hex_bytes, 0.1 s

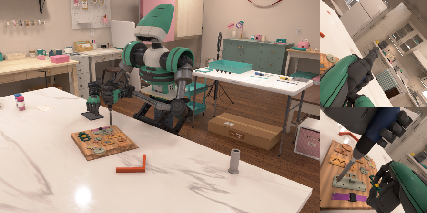R -359 617 1534, 5 94 -34, 14 -35 -93, 3, tips 17 34 106, 18 60 108, 6 43 74, -10 41 65, -21 39 60. L -340 473 1523, -97 -6 -23, -23 0 97, 0, tips 65 -95 80, 22 -36 72, 5 -36 73, -11 -29 65, -28 -39 71. Base. Camera 713, 1 34 94, 100 -2 0

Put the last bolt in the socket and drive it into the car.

800800800800800800F6F8008008008008008008008008008008008008008008007FB7FF7F9800800800FFF800800800800800800800800800800800800800800800800800800
